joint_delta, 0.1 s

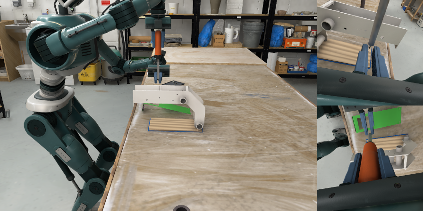R joints 112 10 -87 80 -69 100 -21, 440 12 338, 0 0 -100, 100 8 0, 29. L joints 28 31 -32 101 -74 63 -62, 439 22 166, 0 -97 -23, -100 0 0, 9. Torso joints 354. Base. Camera 487 -1218 560, -3 92 -39, 100 4 0

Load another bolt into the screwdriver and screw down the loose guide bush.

R517504504490514514542471 L496503503499504502495501
